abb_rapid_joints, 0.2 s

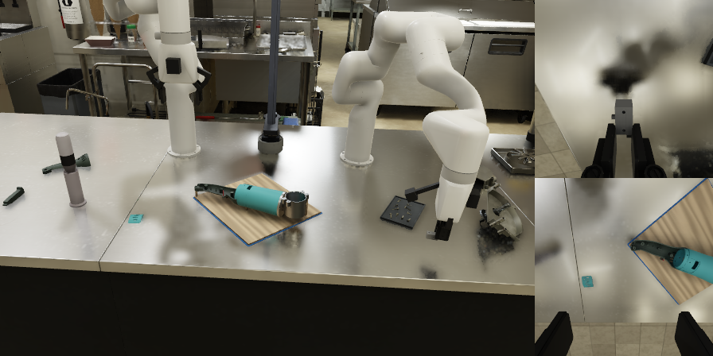R joints 64 -32 -37 124 -19 83 -146, 401 -236 322, 0 0 -100, 0 100 0, 89. L joints -12 28 -1 105 1 47 -118, 608 461 79, 0 0 -100, -97 25 0, 14. Camera 1468 49 674, -88 -3 -48, -5 100 3
T_ROB_R: MoveAbsJ [63.8,-32.3,-36.7,124.3,-18.8,83.0,-146.1], vmax, fine, tool0;
T_ROB_R: g_MoveTo 89.0;
T_ROB_L: MoveAbsJ [-12.5,27.9,-1.1,104.9,0.5,47.1,-118.0], vmax, fine, tool0;
T_ROB_L: g_MoveTo 13.8;

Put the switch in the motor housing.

T_ROB_R: MoveAbsJ [61.2,-36.3,-37.3,127.9,-21.2,82.9,-147.7], vmax, fine, tool0;
T_ROB_L: MoveAbsJ [-10.3,23.9,-0.3,108.9,0.0,47.4,-115.1], vmax, fine, tool0;
T_ROB_L: g_MoveTo 0.2;
